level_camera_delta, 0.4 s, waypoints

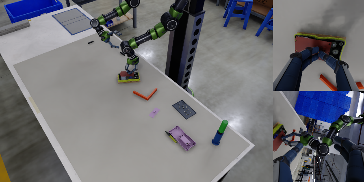R -142 981 1463, 88 0 -48, 17 -94 30, 84, tips 0 -51 146, 12 50 147, -12 49 147. L -51 1164 1307, -20 98 -2, 98 20 9, 0, tips 0 7 145, 12 -6 146, -12 -6 146. Base. Camera 1995, 0 73 69, 100 0 0

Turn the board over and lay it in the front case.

R500500500501500500501t500500500i500500500m500500500 L496511494504495498500t500493497i500506498m500506498 B500501500
